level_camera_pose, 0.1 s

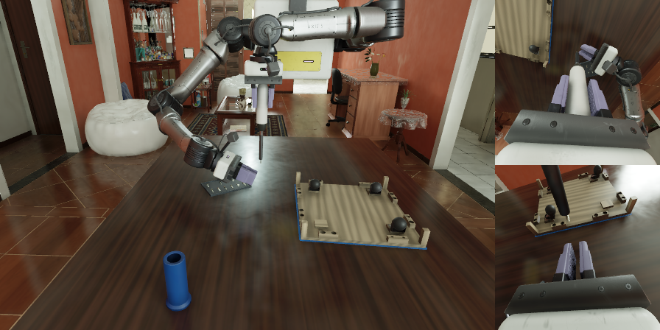R 14 379 811, 91 37 -17, -18 -1 -98, 10. L 41 156 804, 0 100 0, -100 0 1, 30. Base. Camera 466, 0 39 92, 100 -1 0
R503595453591537483482499402010 L510539451500600500400500501030 B500500500

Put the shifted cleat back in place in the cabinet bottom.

R504595453591537483482500402010 L507540451499600500400499501001
